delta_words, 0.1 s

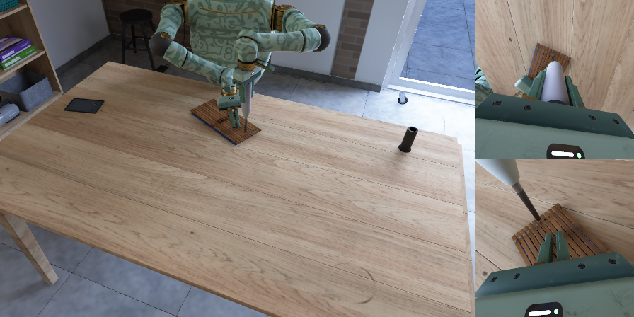R -3 917 1192, 20 64 -75, -97 0 -25, 9. L 37 750 1147, 0 100 0, -61 0 -79, 36. Base. Camera 948, 0 68 73, 100 -1 0

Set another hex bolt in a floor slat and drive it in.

R right 0 open 1 L down 3 close 10 B500500500
